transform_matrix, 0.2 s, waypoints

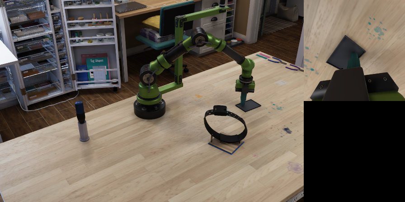R 255 433 783, 0 -1 -100, -70 -71 1, 0. Camera 1307 -844 1757, -72 47 -52, 56 83 -3
matrix: 0.712 -0.703 -0.003 0.255 -0.703 -0.712 -0.007 0.433 0.003 0.007 -1.000 0.783; gripper: 0.000

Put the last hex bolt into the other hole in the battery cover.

matrix: 0.718 -0.696 -0.007 0.258 -0.696 -0.718 0.003 0.431 -0.007 0.002 -1.000 0.791; gripper: 0.011
